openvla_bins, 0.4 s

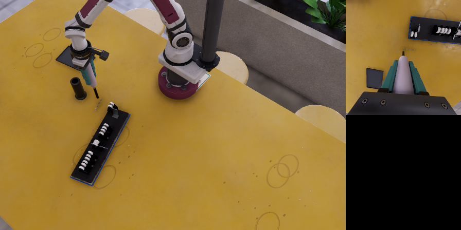R -306 -138 1213, -2 51 86, -35 80 -48, 29. Camera 1875, 0 -52 -85

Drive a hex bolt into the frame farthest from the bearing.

135 131 131 128 128 128 0
